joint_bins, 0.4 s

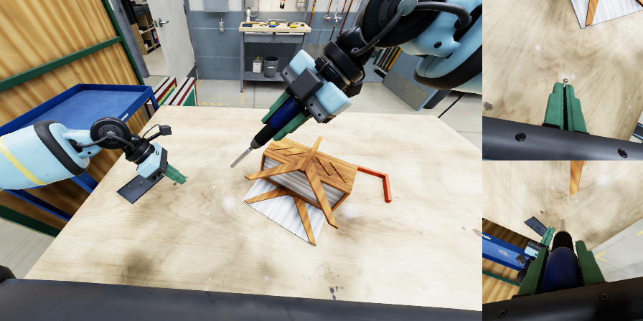R joints 138 38 -91 105 -57 65 115, 470 -48 346, 0 57 -82, -77 -52 -36, 34. L joints 100 61 -80 109 -76 65 -21, 475 205 137, 0 -54 -84, -90 -37 24, 2. Torso joints 401. Base. Head 3 48. Camera 195 4 544, 67 4 -74, 5 -100 0

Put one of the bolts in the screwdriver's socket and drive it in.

128 127 128 128 127 127 128 56 119 108 138 133 133 104 83 1 128 128 128 128 128 128
